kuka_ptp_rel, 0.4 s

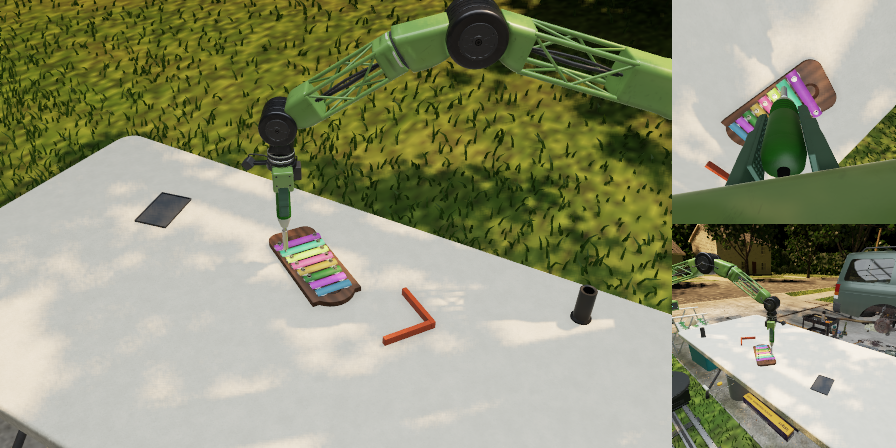R joints -6 70 54 0 57 -9, 1123 112 149, -1 1 -100, 25 -97 -1, 36. Torso joints 791. Base. Camera 812 1473 1123, 11 -80 -59, -99 -14 1

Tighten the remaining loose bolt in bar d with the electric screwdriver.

PTP_REL {A1 -0.11, A2 0.03, A3 0.28, A4 -0.36, A5 -0.56, A6 6.43}
GRIP(20.3)
